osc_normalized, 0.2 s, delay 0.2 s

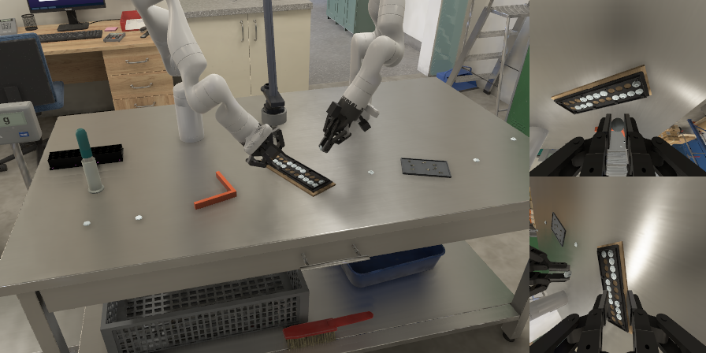R 491 -107 120, -18 59 -78, 24 -75 -62, 26. L 446 61 124, 2 -52 -85, 100 6 -1, 18. Camera 1579 -364 778, -82 17 -54, 21 98 -2

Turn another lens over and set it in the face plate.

[0.020, -0.198, 0.053, 0.275, 0.017, -0.216, 0.40, 0.099, -0.268, 0.023, -0.140, 0.002, -0.109, 0.70]
